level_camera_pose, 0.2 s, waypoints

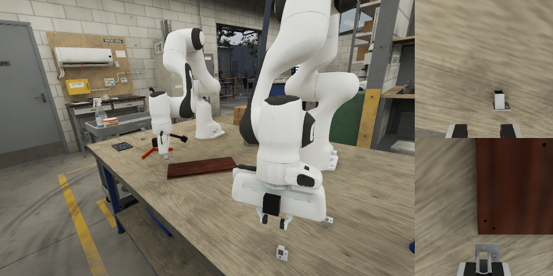R -218 338 857, 0 100 -1, 14 -1 -99, 12. L 133 334 381, -6 99 -11, 88 0 -47, 30. Camera 1168, -2 30 95, 100 7 0
R445585464500600499514499401012 L533584345494599489588500453030

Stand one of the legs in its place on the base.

R445585464500600499515499401008 L533584345495599491588500453030
